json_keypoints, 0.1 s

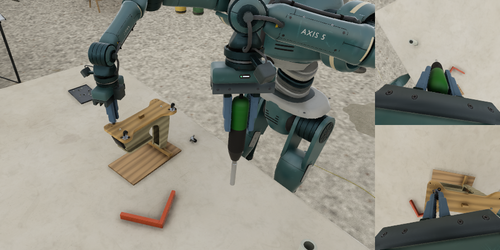R 585 -188 219, -1 0 -100, -82 -57 1, 8. L 510 264 424, 7 12 -99, 82 -58 -1, 34. Base. Camera 896 612 800, -48 -64 -60, -80 60 0
{"right": {"points": [586.4, -187.6, 339.3, 596.7, -179.6, 219.2, 573.7, -195.4, 219.4]}, "left": {"points": [501.3, 249.7, 542.8, 532.1, 248.6, 423.8, 488.4, 279.5, 424.3]}, "base": [0.0, 0.0, 0.000]}

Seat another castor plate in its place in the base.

{"right": {"points": [589.7, -192.1, 339.3, 595.2, -184.1, 219.2, 584.2, -200.8, 219.3]}, "left": {"points": [500.7, 249.5, 544.4, 517.8, 258.1, 425.5, 501.5, 269.7, 425.7]}}
